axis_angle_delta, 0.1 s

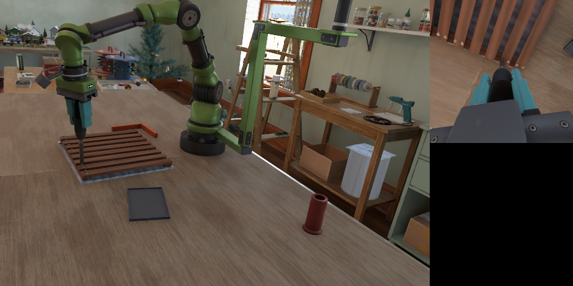R 437 92 160, -10 -8 -99, -59 80 0, 31. Camera 584 1042 476, -49 -80 -36, -87 48 11

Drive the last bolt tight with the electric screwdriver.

position: 0.0 0.0 -0.1; rotation: -0.82 0.57 0.09 0.1; gripper: 0.0
